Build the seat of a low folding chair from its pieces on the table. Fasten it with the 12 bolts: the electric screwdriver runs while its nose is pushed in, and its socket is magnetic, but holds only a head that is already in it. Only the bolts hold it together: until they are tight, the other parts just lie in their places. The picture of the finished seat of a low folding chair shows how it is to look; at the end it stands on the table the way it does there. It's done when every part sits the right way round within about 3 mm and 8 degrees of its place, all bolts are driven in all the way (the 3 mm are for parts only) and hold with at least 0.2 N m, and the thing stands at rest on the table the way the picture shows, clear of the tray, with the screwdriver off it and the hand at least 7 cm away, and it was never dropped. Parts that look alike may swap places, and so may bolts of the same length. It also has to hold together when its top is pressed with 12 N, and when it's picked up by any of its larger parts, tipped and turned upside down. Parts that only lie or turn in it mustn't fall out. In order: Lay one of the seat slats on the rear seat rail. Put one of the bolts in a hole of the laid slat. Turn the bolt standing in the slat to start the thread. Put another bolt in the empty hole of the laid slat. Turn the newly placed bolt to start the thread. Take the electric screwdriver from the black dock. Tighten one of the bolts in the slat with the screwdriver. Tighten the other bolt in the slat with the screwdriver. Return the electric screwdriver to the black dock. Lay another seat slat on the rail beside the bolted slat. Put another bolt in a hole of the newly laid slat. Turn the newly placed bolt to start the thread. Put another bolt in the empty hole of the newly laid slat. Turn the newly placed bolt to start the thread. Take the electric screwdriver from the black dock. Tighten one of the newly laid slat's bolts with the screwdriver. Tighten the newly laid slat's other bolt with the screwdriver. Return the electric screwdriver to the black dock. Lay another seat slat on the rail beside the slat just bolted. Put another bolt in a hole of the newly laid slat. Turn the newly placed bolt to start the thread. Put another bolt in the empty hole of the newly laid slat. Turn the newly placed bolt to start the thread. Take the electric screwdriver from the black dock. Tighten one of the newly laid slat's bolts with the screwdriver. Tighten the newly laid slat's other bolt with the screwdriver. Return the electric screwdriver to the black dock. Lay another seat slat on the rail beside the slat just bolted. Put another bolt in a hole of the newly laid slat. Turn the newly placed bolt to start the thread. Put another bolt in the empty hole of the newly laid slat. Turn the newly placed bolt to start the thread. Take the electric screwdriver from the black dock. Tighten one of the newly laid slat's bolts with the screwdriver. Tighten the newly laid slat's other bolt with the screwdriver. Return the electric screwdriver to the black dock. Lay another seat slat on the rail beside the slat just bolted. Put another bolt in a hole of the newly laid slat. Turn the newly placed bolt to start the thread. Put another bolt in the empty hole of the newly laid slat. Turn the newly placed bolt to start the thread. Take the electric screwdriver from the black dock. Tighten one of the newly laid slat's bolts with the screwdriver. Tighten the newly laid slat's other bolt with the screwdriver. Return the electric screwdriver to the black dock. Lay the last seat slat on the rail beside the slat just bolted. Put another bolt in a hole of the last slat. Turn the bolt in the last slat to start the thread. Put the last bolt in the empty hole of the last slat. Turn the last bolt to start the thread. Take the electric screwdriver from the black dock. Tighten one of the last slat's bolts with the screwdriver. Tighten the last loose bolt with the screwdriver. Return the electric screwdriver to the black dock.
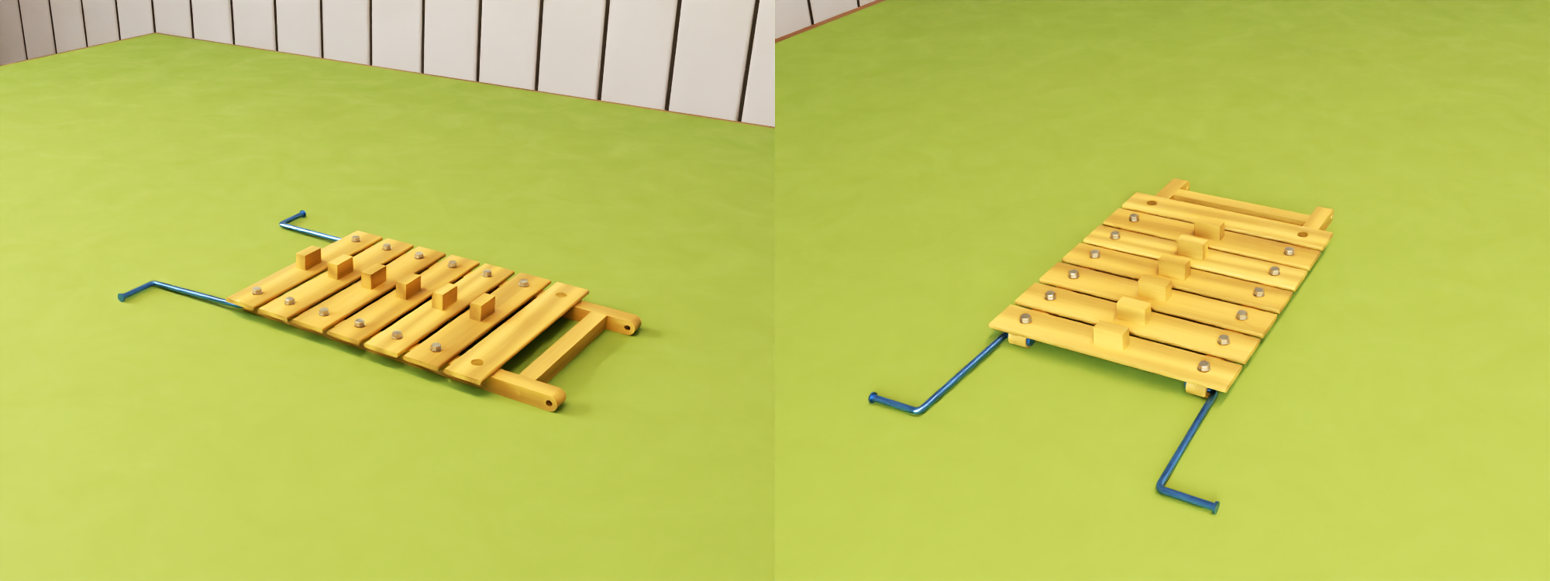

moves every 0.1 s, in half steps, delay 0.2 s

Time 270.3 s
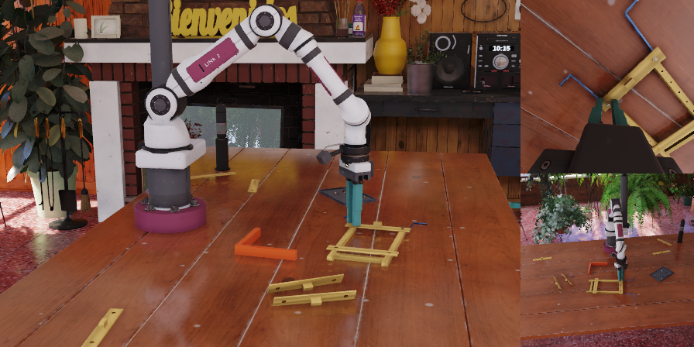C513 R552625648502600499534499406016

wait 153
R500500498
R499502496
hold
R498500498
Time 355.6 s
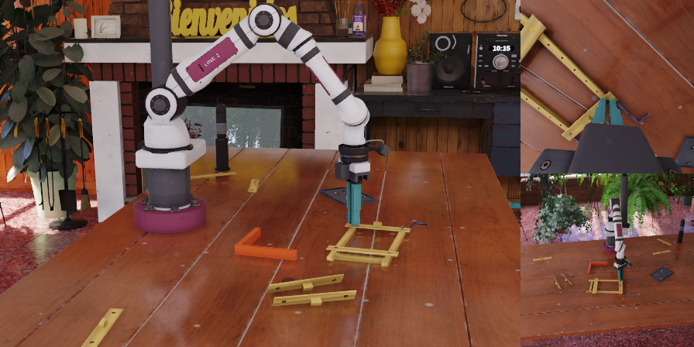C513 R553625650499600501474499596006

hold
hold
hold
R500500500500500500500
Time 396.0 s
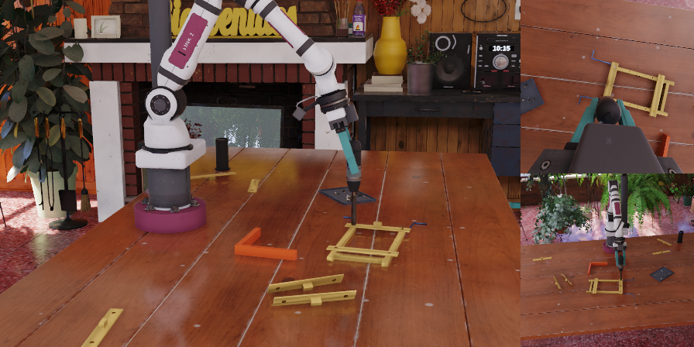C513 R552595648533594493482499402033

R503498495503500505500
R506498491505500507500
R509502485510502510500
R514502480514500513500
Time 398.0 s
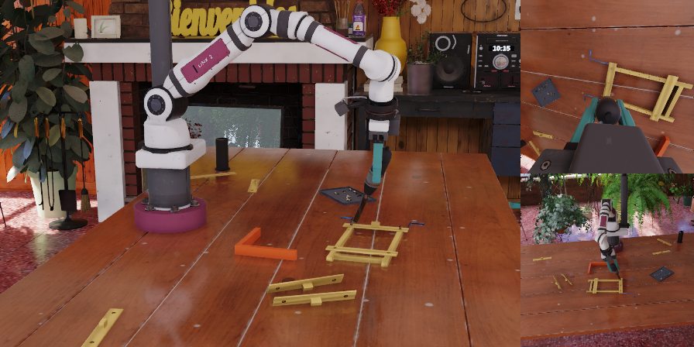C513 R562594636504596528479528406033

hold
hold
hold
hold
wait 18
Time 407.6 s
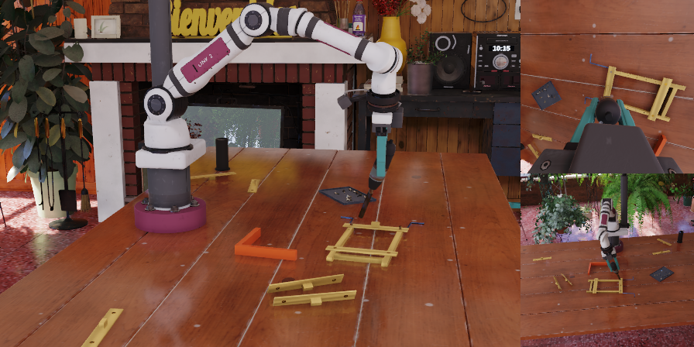C513 R565590635509597522479523405033

R533488511472504478500
R533496511473502480500
R529504510479500484500
R523510509486500487500
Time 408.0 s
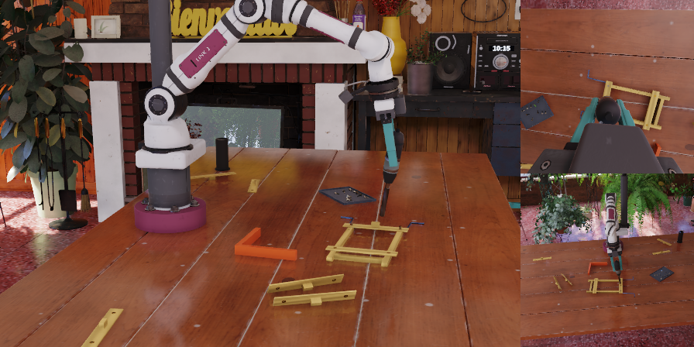C513 R573587638524597501479507402033

R515510505491500492500
R506508501
R500506502
R500504502
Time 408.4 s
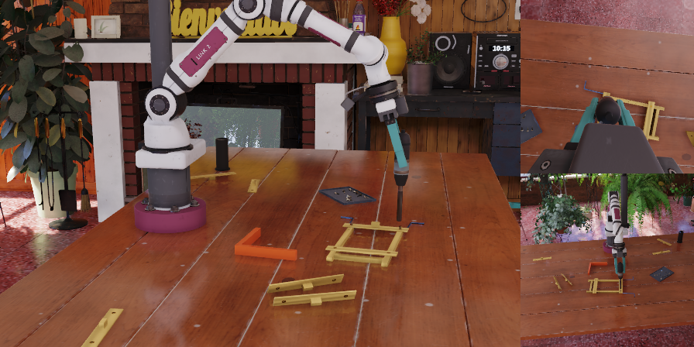C513 R577590639531595492479499402033

R500502500
hold
hold
hold
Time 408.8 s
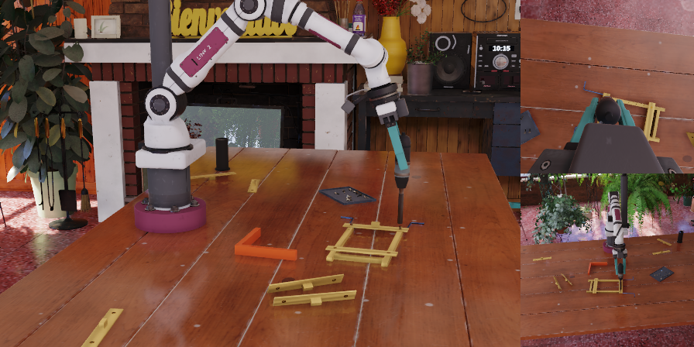C513 R577591639531595492479499402033

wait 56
R500500500
R502504500
R502508500
R500510500
R500510500
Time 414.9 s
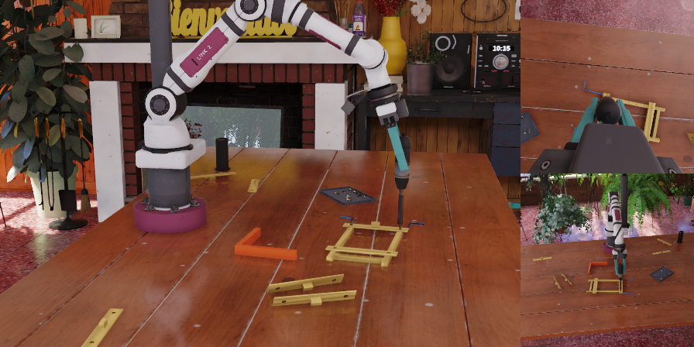C513 R577591639531595492479499402033

R500510500
hold
hold
hold
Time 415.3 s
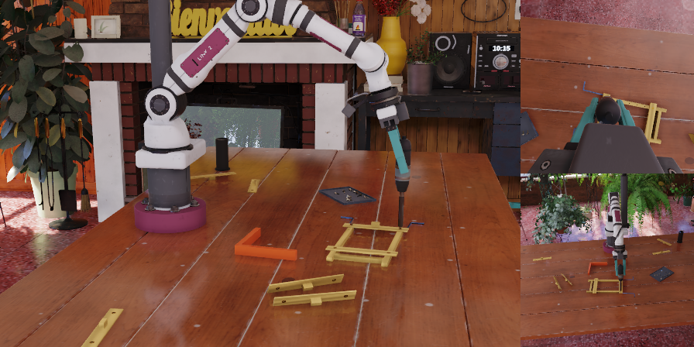C513 R578593639531595492479499402033

R500506500
R500508500
hold
hold
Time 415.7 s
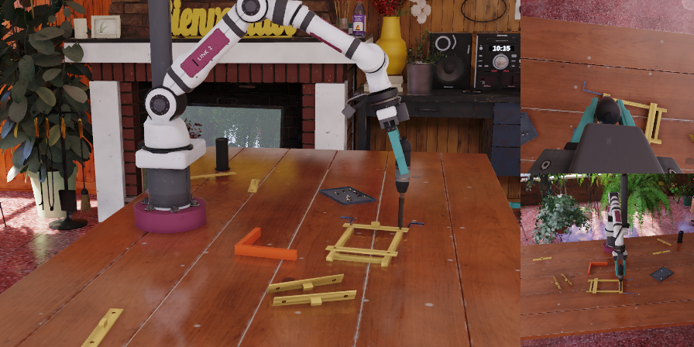C513 R578593639531595492479499402033

R500506500
R500508500
hold
hold
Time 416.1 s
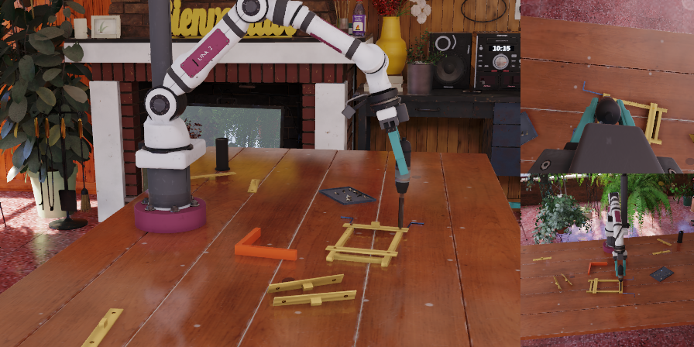C513 R578593639531595492479499402033

hold
R500508500
hold
hold
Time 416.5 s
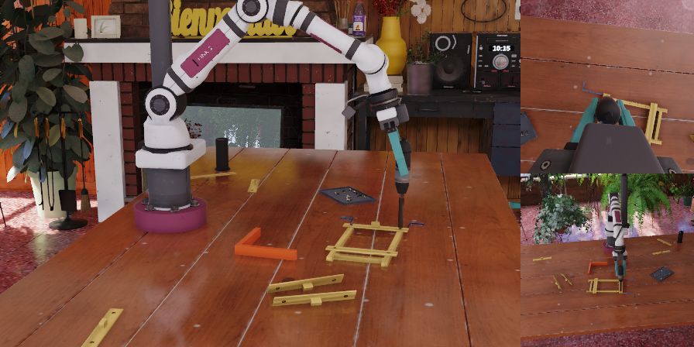C513 R578594639531595492479499402033

hold
R500508500
hold
hold
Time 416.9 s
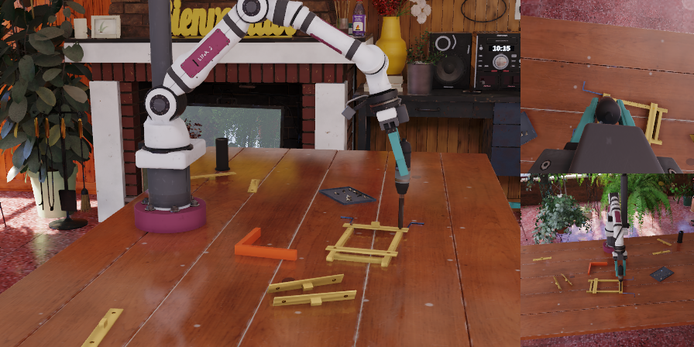C513 R578594639531595492479499402033

hold
hold
R500508500
hold
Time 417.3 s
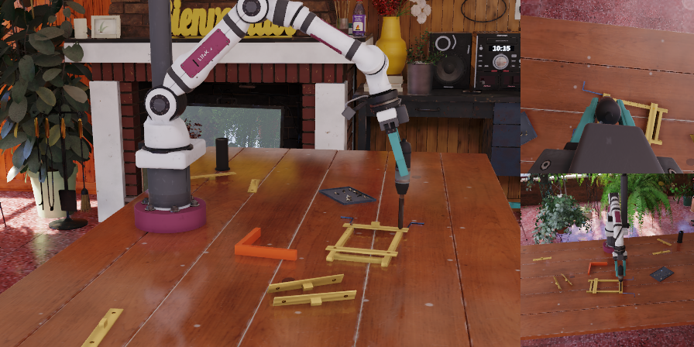C513 R578594639531595492479499402033

hold
hold
hold
R498508500
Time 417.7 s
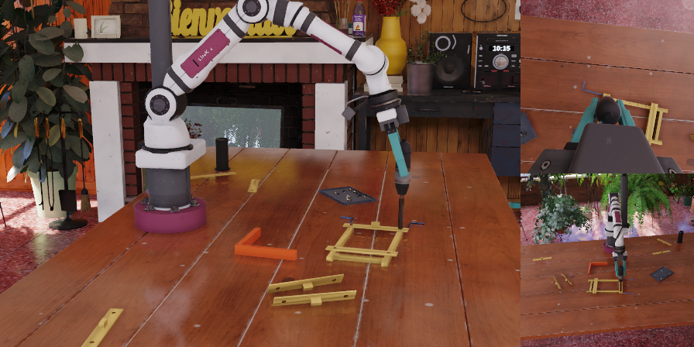C513 R578594639531595492479499402033

hold
hold
hold
R500508500
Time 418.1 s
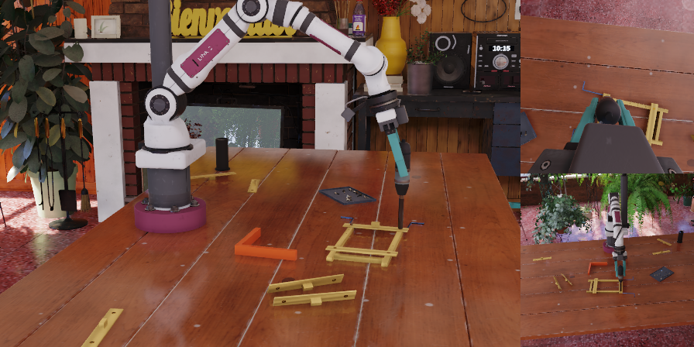C513 R577594639532595492479499402033

hold
R500508500
hold
R500508500
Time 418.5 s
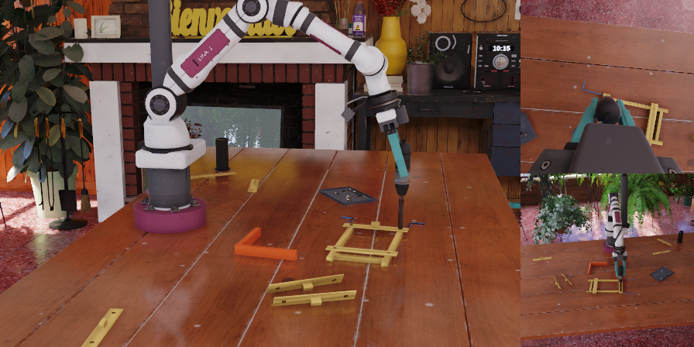C513 R577594639531595492479499402033

hold
hold
R500508500500502500500
hold
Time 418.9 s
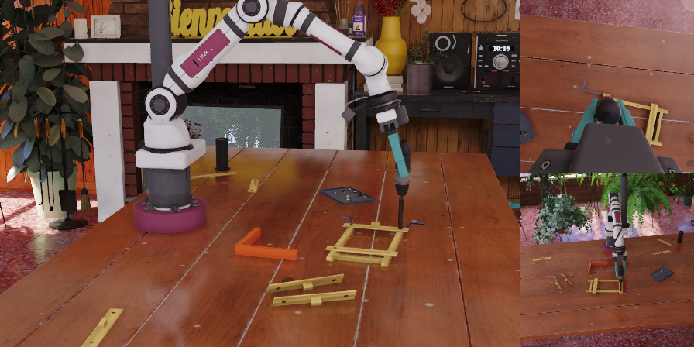C513 R577595639531595492479499402033

hold
hold
hold
hold
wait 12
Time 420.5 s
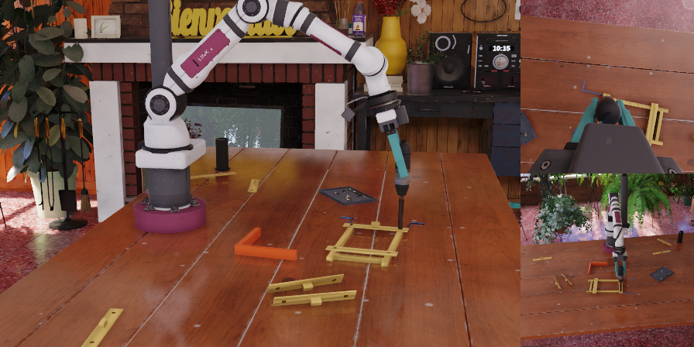C513 R577595639531595492479499402033

hold
hold
R500506500
R500504502
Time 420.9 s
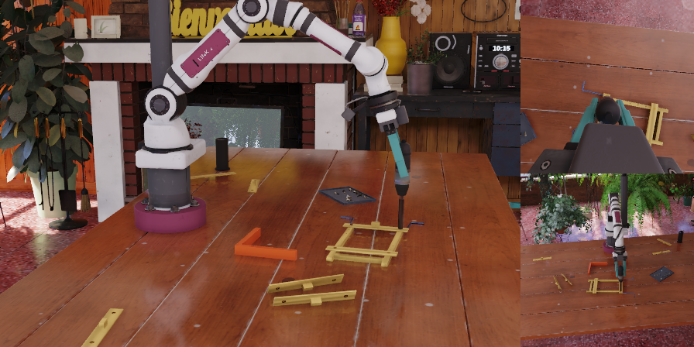C513 R577595639531595492479499402033

R498500500500500498500
R497498495503500496500
R494500491509500494500
R491502486512500492500
R489502482516500491500
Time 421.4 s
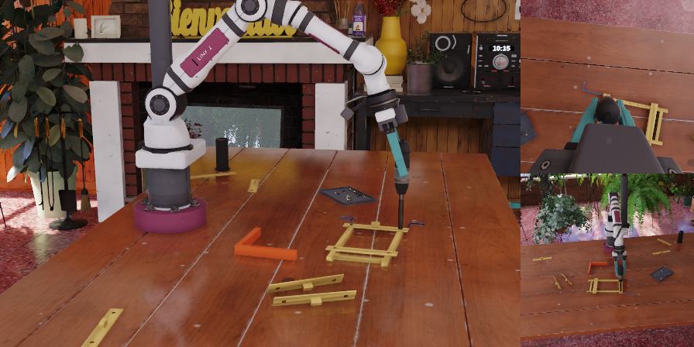C513 R577594639533594494479501402033

R486502477518500491500
R484506477516502491500
R485508475516502491500
R484506477516500493500
